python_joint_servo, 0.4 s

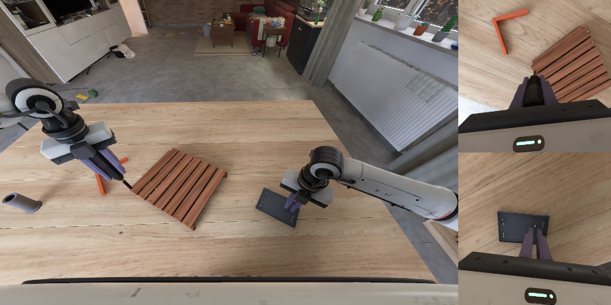R joints 45 53 -66 122 -119 92 94, 350 -218 41, 0 0 -100, -52 -85 0, 9. L joints 101 72 -105 110 -89 84 72, 411 364 165, 0 0 -100, 57 -82 0, 29. Torso joints 376. Base. Head 0 50. Camera 147 0 580, 64 0 -77, 0 -100 0
right.servo_j([0.779, 0.922, -1.153, 2.123, -2.080, 1.599, 1.645])
right.gripper.move(0.009)
left.servo_j([1.755, 1.258, -1.839, 1.923, -1.550, 1.464, 1.262])
left.gripper.move(0.029)
torso.move(0.376)
base.move(0.000, 0.000, 0.000)
head.move(-0.001, 0.873)

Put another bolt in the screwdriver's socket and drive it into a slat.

right.servo_j([0.764, 0.910, -1.158, 2.073, -2.100, 1.572, 1.643])
right.gripper.move(0.010)
left.servo_j([1.748, 1.251, -1.840, 1.910, -1.552, 1.458, 1.256])
left.gripper.move(0.000)
